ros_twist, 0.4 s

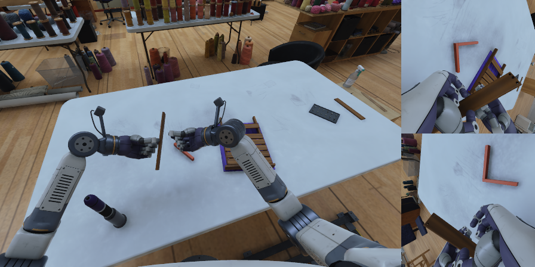R 505 89 236, 0 100 0, 50 0 -87, 27, tips 16 18 107, 16 76 107, 6 44 74, -10 40 66, -21 39 59. L 489 113 226, -1 -100 0, -50 0 87, 15, tips 17 -26 107, 17 -67 108, 6 -45 62, -10 -43 56, -22 -42 51. Base. Head -3 49. Camera 128 -4 684, 65 -3 -76, -5 -100 0

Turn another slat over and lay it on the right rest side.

right_twist: {linear: {x: -0.003, y: 0.056, z: 0.000}, angular: {x: 0.11, y: 0.02, z: -0.23}}
right_gripper: {position: 0.027}
right_thumb: {thumb_x: 0.000, thumb_y: 0.000, thumb_z: 0.000}
right_index: {index_x: 0.000, index_y: 0.000, index_z: 0.000}
right_middle: {middle_x: 0.000, middle_y: 0.000, middle_z: 0.000}
right_ring: {ring_x: 0.000, ring_y: 0.000, ring_z: 0.000}
right_little: {little_x: 0.000, little_y: 0.000, little_z: 0.000}
left_twist: {linear: {x: 0.000, y: 0.000, z: 0.000}, angular: {x: 0.00, y: 0.00, z: 0.00}}
left_gripper: {position: 0.000}
left_thumb: {thumb_x: 0.000, thumb_y: 0.000, thumb_z: 0.000}
left_index: {index_x: 0.000, index_y: 0.000, index_z: 0.000}
left_middle: {middle_x: 0.000, middle_y: 0.000, middle_z: 0.000}
left_ring: {ring_x: 0.000, ring_y: 0.000, ring_z: 0.000}
left_little: {little_x: 0.000, little_y: 0.000, little_z: 0.000}
cmd_vel: {linear: {x: 0.000, y: 0.000}, angular: {z: 0.000}}
head: {pan: 0.00, tilt: 0.00}
